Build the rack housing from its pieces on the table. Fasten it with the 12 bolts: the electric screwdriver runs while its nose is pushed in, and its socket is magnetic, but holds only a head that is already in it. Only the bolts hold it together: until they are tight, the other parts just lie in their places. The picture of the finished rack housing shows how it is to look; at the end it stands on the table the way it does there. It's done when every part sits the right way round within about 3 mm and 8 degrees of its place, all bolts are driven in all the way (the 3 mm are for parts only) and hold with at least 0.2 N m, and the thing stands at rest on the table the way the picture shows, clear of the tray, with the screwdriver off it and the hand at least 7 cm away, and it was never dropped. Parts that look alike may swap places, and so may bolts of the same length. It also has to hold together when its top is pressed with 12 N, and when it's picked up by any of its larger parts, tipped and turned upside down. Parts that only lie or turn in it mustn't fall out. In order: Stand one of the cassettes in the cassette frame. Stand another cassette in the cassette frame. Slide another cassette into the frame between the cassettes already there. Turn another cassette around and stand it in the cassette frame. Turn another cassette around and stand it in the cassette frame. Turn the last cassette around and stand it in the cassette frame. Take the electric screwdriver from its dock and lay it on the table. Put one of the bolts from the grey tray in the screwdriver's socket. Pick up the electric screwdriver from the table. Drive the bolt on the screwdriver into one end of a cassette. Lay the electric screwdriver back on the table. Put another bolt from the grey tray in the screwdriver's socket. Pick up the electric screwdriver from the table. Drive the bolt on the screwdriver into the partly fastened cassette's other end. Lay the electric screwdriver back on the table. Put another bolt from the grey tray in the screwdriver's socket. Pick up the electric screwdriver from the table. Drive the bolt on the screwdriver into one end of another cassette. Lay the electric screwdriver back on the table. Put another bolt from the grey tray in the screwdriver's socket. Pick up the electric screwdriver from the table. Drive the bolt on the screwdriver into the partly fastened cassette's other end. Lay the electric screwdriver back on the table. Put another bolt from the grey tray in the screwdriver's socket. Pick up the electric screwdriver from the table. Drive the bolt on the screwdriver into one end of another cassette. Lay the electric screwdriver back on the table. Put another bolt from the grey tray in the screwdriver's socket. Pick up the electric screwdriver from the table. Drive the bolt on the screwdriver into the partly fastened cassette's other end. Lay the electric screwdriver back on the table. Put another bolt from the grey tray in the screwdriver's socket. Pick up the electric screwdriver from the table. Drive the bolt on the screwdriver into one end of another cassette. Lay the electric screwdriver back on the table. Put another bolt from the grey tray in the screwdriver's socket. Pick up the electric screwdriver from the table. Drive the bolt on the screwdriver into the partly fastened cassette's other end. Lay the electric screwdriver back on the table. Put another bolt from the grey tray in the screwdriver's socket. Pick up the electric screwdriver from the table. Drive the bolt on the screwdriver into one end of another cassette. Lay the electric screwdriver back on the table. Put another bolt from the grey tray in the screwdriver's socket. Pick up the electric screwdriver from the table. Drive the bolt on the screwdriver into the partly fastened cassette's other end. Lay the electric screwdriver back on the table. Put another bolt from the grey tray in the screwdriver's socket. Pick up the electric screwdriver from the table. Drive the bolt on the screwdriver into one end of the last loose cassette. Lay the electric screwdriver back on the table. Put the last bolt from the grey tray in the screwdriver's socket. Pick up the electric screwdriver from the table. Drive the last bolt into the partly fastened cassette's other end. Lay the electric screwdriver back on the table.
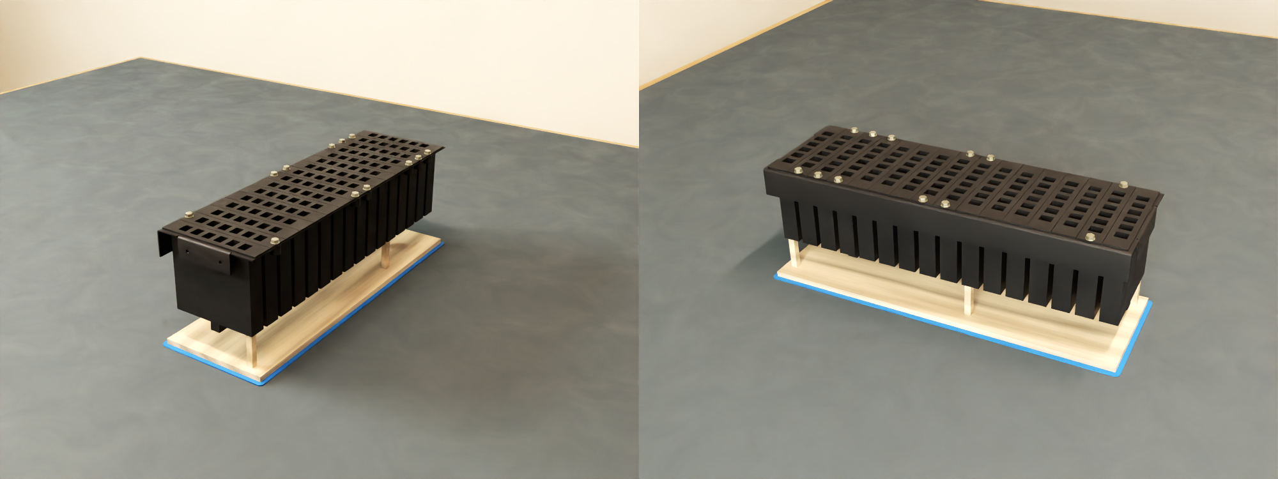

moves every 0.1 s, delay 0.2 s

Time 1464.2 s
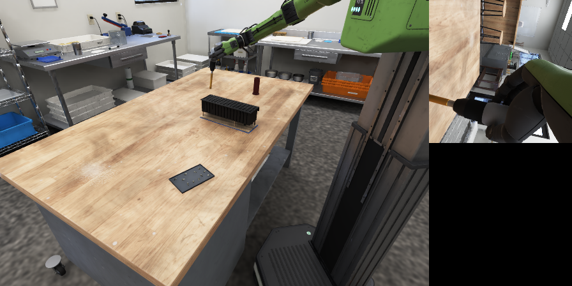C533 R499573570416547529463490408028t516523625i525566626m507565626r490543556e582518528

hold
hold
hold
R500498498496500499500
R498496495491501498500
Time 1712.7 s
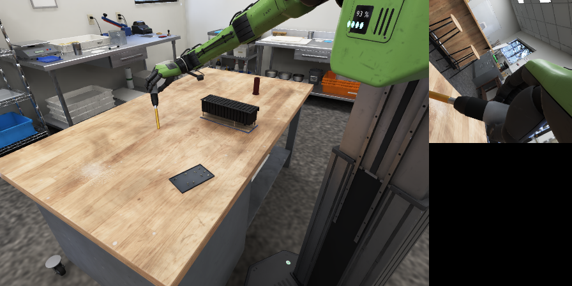C533 R437587485435575493449449431027t516525624i523568626m507566625r490543556e528526471

R510531493486515487500
R510529492486516487500
R510529492486516488500
R511528492487516489500
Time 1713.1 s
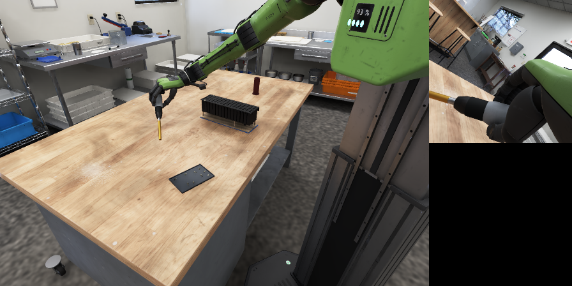C533 R441601482448585489426449455027t516525624i523568626m507566625r490543556e532532469

R513528492487517489500
R514528491486517489500
R515527491486518489500
R516526491487518490500
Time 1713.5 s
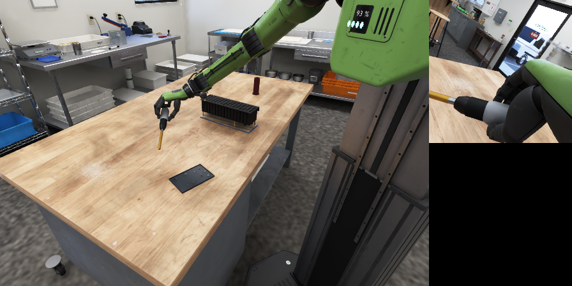C533 R446614478460590482411457486027t515525624i523568626m507566625r490543556e537537468

R516525490487518490500
R517524489487518490500
R517522490488517491500
R515520491490515493500
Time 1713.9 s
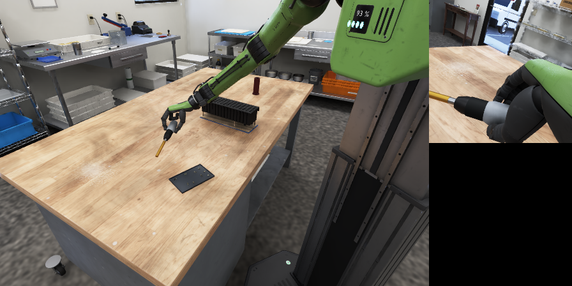C533 R453626474468591472406472518027t515525624i523568626m507566625r490543556e542542465

R511516493492513495500
R508514496495510497500
R506512498497506498500t501522493
R504512499499503500500
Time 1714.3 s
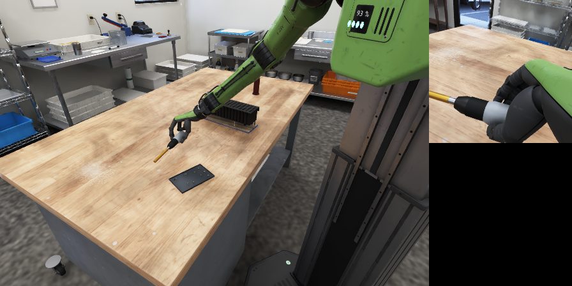C533 R459635470470589466411487543027t515525624i523568626m507566625r490543556e546546463

R501512500501501501500
R500512500501500502500t501522494
R500512500501501502500
R500510500
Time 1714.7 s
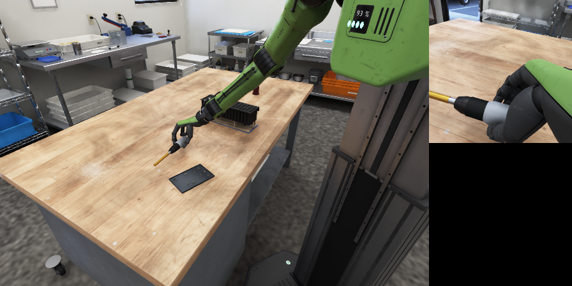C533 R461641469469589466413489549027t515525624i523568626m507566625r490543556e546551459

R500508499
R501505500500500501500
R501503500
hold
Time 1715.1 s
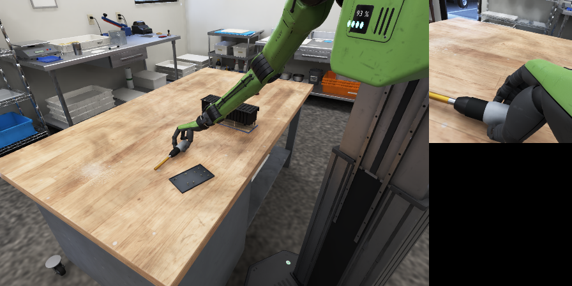C533 R461645469467588467414486549028t515524624i523568626m507566625r490543556e544555454

R500499500500500500500
hold
R500499500i499490497
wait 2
Rt501513497i500494499m500495499
Rt500502500i500499500m500499500
